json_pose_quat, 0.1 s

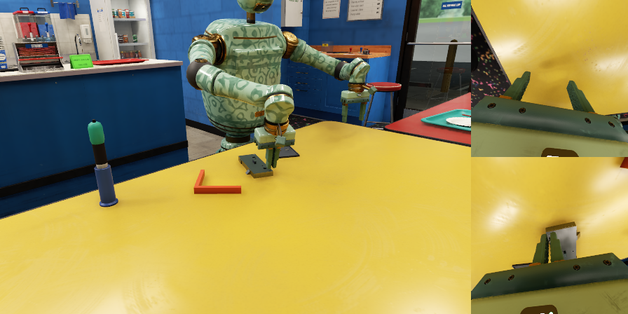R 565 -355 42, -23 12 -97, -42 -91 -1, 6. L 478 252 59, -1 1 -100, -42 -91 0, 74. Base. Camera 1205 -1037 411, -72 61 -35, 65 76 -3
{"right": {"position": [0.565, -0.355, 0.042], "rotation": [0.033, -0.968, 0.213, 0.127], "gripper": 0.006}, "left": {"position": [0.478, 0.252, 0.059], "rotation": [0.002, -0.977, 0.214, 0.005], "gripper": 0.074}, "base": [0.000, 0.000, 0.000]}

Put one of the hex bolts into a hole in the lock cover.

{"right": {"position": [0.565, -0.355, 0.036], "rotation": [0.034, -0.969, 0.212, 0.122], "gripper": 0.004}, "left": {"position": [0.478, 0.253, 0.059], "rotation": [0.001, -0.977, 0.215, 0.005]}}
